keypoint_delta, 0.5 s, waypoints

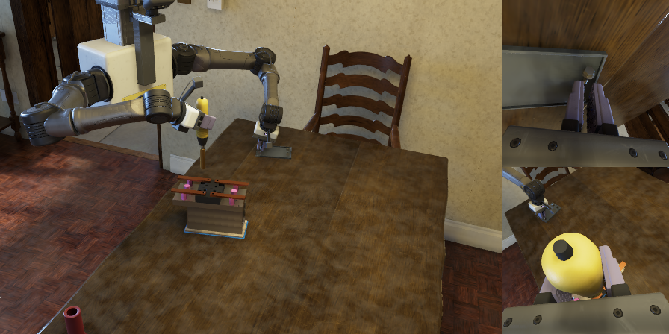R -108 641 1339, 68 47 57, 64 0 -76, 35. L 82 1013 1892, -20 95 24, -97 -22 7, 9. Base. Camera 1046, 2 51 86, 100 -4 0

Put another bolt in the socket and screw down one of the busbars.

R500499500510500488490500511 L502510493496499500504501499 B500500500
